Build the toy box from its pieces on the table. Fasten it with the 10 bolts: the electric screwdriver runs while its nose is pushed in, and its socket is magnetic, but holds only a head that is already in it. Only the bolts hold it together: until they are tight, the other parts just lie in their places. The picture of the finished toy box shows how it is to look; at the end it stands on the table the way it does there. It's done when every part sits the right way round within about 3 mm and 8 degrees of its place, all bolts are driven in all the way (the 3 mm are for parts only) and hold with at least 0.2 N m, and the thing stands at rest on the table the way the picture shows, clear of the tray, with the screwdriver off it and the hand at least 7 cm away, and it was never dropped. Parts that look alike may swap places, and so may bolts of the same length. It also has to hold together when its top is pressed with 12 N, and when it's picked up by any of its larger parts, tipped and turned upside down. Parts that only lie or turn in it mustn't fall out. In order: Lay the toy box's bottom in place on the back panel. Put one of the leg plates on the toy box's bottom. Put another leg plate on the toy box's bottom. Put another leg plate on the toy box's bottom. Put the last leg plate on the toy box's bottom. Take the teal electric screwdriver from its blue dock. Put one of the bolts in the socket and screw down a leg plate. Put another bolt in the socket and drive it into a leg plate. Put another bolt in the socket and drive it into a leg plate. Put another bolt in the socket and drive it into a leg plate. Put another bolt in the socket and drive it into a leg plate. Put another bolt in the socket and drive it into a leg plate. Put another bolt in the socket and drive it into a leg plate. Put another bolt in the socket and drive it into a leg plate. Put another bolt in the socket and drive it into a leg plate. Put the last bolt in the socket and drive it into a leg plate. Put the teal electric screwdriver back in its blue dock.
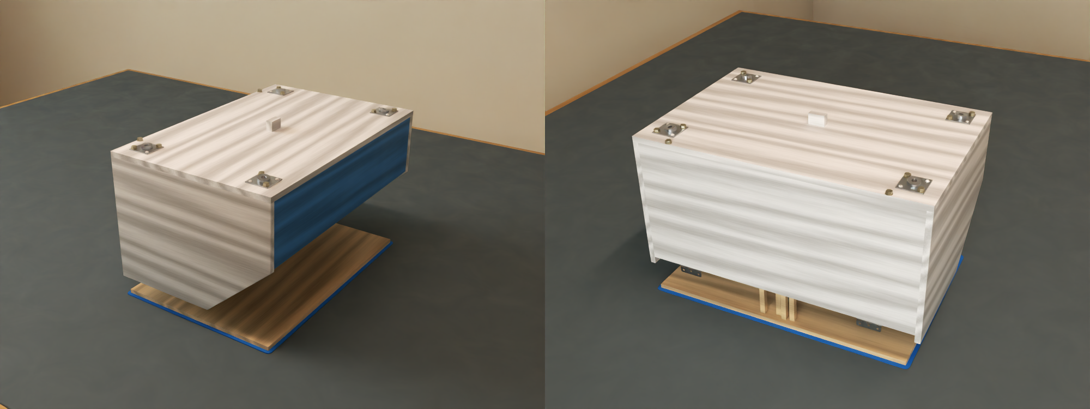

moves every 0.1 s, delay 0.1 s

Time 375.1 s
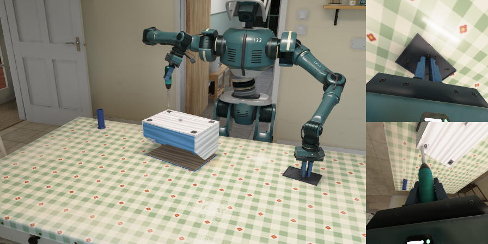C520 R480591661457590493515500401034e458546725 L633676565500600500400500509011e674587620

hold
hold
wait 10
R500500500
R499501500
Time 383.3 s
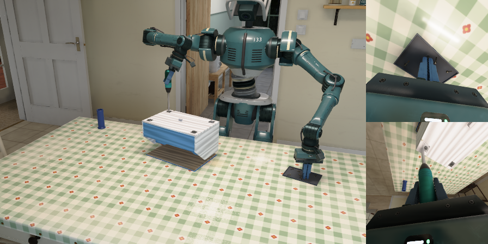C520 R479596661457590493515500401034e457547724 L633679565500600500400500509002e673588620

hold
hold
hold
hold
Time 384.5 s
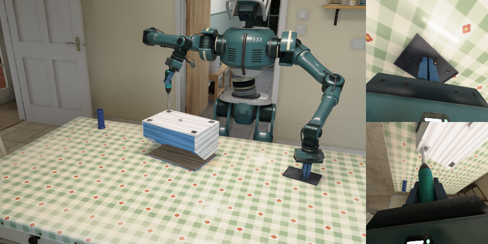C520 R479596661456590493515500401034e457547724 L633679565500600500400500509002e673588620

R499504500
R499505500
hold
hold
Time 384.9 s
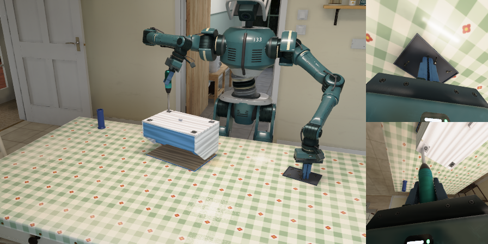C520 R479596661457590493515500401034e457547724 L633679565500600500400500509002e673588620

R499504500
hold
hold
R499505500
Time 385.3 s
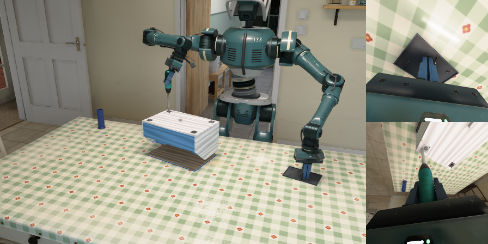C520 R479596661457590493516500401034e457547724 L633679565500600500400500509002e673588620

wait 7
R499503500
R499501500
R499499500
R499498500
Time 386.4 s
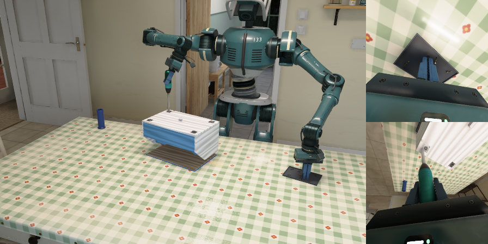C520 R479596661457590493515500401034e457547724 L633679565500600500400500509002e673588620

R499496500
R500492500
R500488500
R501489500
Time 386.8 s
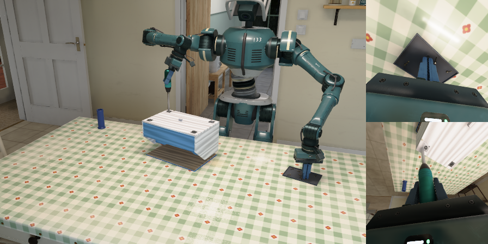C520 R479593661457590493515499401034e457547725 L633679565500600500400500509002e673588620

R500492500
R500494500
hold
hold
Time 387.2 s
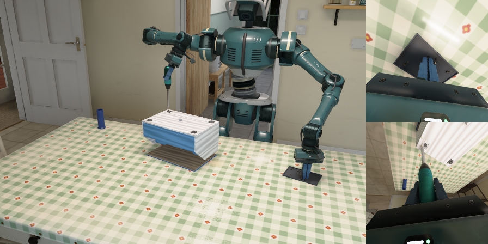C520 R479590661457590493515500401034e458546725 L633679565500600500400500509002e673588620

R501499500
hold
hold
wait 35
R501497500 L500498500
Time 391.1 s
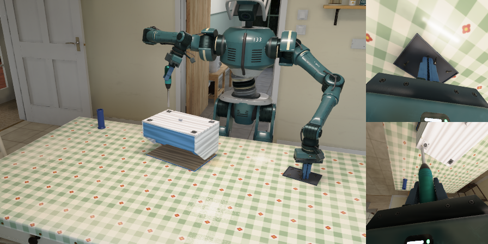C520 R479590661457590493515500401034e458546724 L633679565500600500400500509002e673588620

R502494499 L500493500
R508491495500498500500 L499485501500501501500
R516491490500496499500 L497479503501503502500
R528492484500493499500 L493477506504508504500
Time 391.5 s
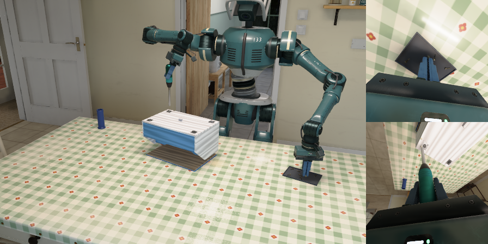C520 R483587659457590492518500402034e458544721 L633673566499600501401498511002e676586620

R537494479500491499500e508480462 L487477510506515507500
R542496476500490499500 L480479515508522512500
R543496475500490499500 L473481520509528516500
R545496474501490499500 L469483523509531520500
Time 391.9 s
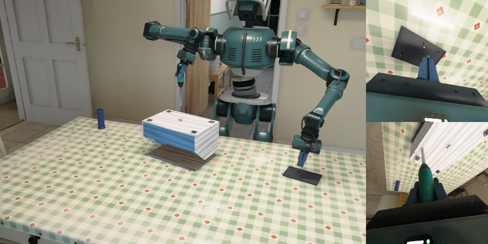C520 R500586649460591486532500405034e462536703 L624664572485598514410480539002e678583620

R545495474500490499500e523483455 L468484524508532522500
R546494474500489499500 L468484525507532525500
R545494475500489500500 L468483526505532527500
R545495475500489500500 L469482525502530528500
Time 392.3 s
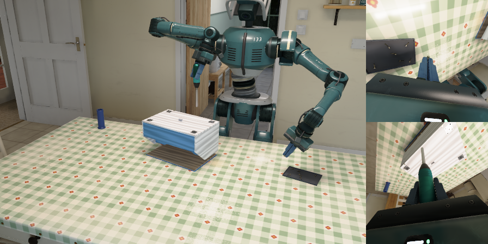C520 R519584638463591481546500411034e473530684 L610656583463586535450449570002e676586621

R544496475499490500500e531491466 L469483524501528530500
R545497475499490499500 L469482524500526532500
R545496474499489499500 L470482523498524533500
R545495474499489500500 L470482522496522534500
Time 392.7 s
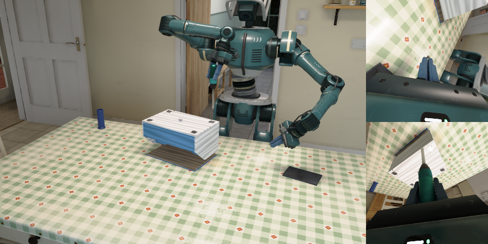C520 R539582627467591475559500419034e488527669 L597648594445565553507440580002e672592622

R545495474499490501500 L469482522495520535500
R545495474499490501500 L469481522494518536500
R544496474499490500500 L471480522494515536500
R540499477499490500500 L474479520494511534500
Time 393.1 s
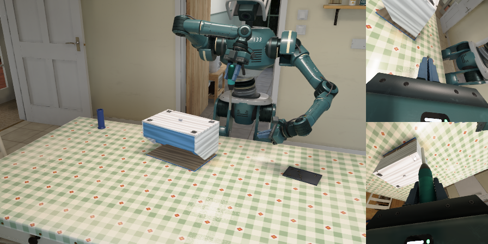C520 R558581616470590470570500429034e504526659 L584639604434537565554464576002e666600624

R534502481499491500500 L478479517494508530500
R527505484499493500500 L482479514495506524500
R521506487499495500500 L486480511496504519500
R514505492499496500500 L490484508497502513500
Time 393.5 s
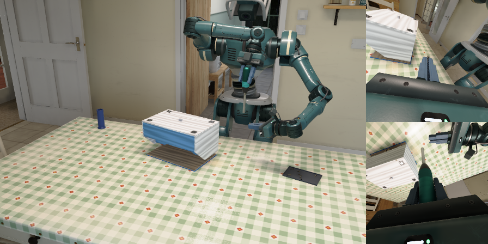C520 R571583609473590466578500437034e515528654 L576630610430517569570494572002e663605627

R509503496 L495490505499501508500
R504501498500499500500 L498495502
L499499500500500501500
hold
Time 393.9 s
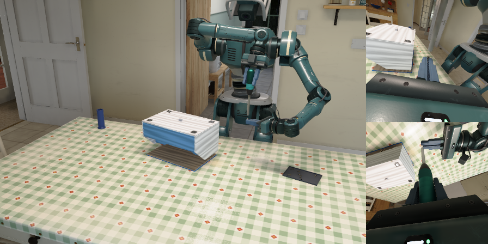C520 R573584608474590465579500439034e517529653 L575628611430512570570500571002e662606627

hold
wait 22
L500498501500501500500
L500495501500502500500
L500494501
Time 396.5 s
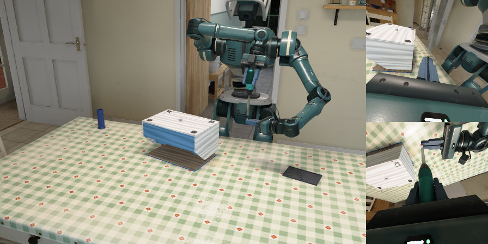C520 R573584608474590465579499439034e517529653 L575627611430513570571500570002e662605627

L501494501500502500500
L501494500
L500494500500501500500
L499496500
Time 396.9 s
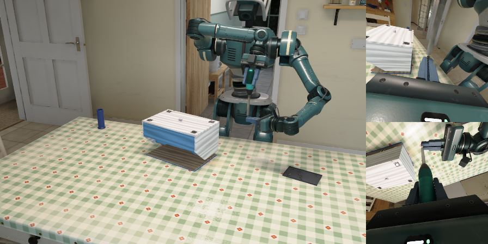C520 R573584608474590465579499439034e517529653 L575625611432513572573499569002e662605626

L499497499
hold
L500498499
L501499500
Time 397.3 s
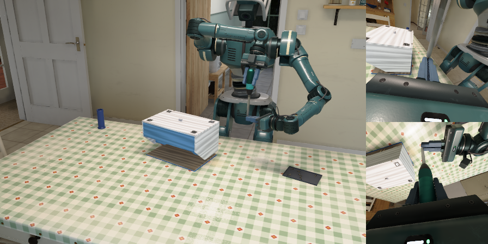C520 R573584608474590465579500439034e517529653 L575624611432513572573500569002e662604626

hold
L500500501
L499499501
L500498501
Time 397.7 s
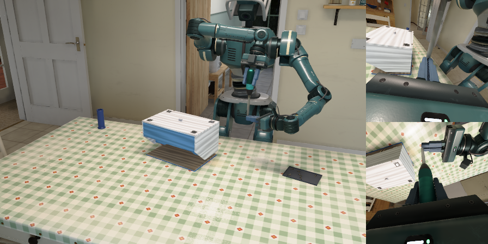C520 R573584608474590465579500439034e517529653 L575623611432513572573500569002e662604626

L500497500
L500500500
hold
hold
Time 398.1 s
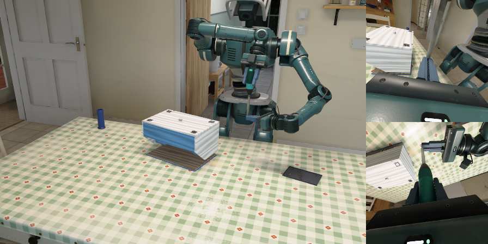C520 R573584608474590465579500439034e517529653 L575623611432513572573500569002e662604626

hold
hold
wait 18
L500500500500500500510
hold
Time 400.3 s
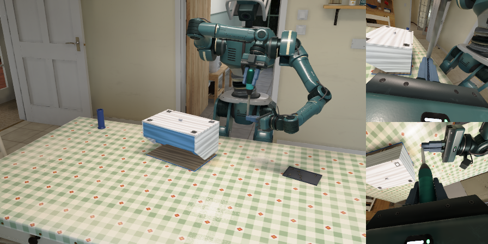C520 R573584608474590465579500439034e517529653 L575623611432513572573500569007e662604626

hold
hold
hold
L502499499
L504499497
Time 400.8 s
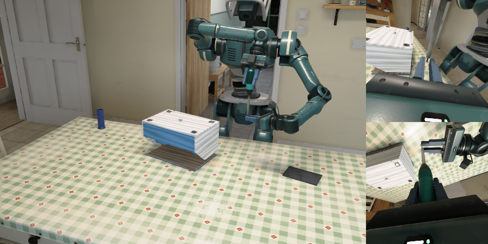C520 R573584608474590465579499439034e517529653 L575623611432513572573500569012e662604626

R500498501 L508500492501500498500
R499496502 L512501488502499495500
R495495504 L516505487504497487500
R490494506500499500500 L518509487507496479500
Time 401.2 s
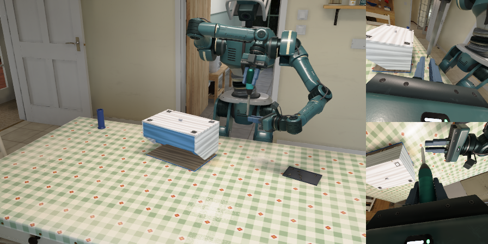C520 R573583608474590465579499439034e516529653 L579623607432515572572494569012e664602625

R483494510501498500500 L519513488510493471500
R476494513501497500500 L519517489512490464500
R468496517500496500500 L519518490512488462500
R463498519500495500500 L519518491512485462500
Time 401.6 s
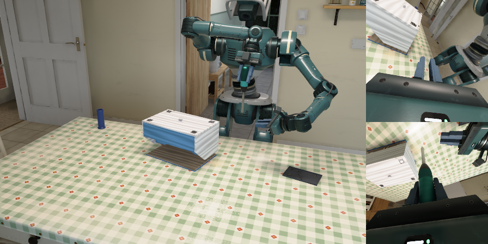C520 R564581613475590465581500442034e505527658 L586630602435535568551454572012e669595622

R460499520501495500500 L520518491511482462500
R461499519501494500500 L521518491510480463500
R462500519500494500500 L521518491509478465500
R462501520500495500500 L522519491509476466500
